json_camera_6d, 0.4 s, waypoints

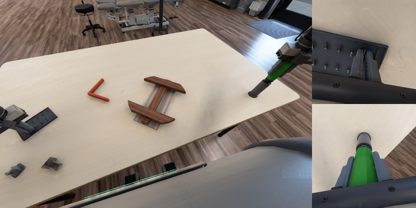R 556 -143 514, 0 57 82, 94 28 -20, 33. L -577 116 503, 0 57 82, -59 66 -46, 5. Base. Head -15 55. Camera 494, 0 -57 -82
{"right": {"position": [0.556, -0.143, 0.514], "rotation": [0.341, -0.773, 0.536, 0.940, 0.278, -0.197], "gripper": 0.033}, "left": {"position": [-0.577, 0.116, 0.503], "rotation": [0.806, 0.489, -0.334, -0.592, 0.662, -0.460], "gripper": 0.005}, "base": [0.000, 0.000, 0.000], "head": [-0.260, 0.960]}

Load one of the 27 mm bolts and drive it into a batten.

{"right": {"position": [0.555, -0.142, 0.515], "rotation": [0.339, -0.772, 0.538, 0.941, 0.280, -0.192], "gripper": 0.000}, "left": {"position": [-0.575, 0.118, 0.503], "rotation": [0.806, 0.486, -0.337, -0.591, 0.661, -0.461], "gripper": 0.008}, "base": [0.000, 0.000, 0.000], "head": [-0.259, 0.960]}
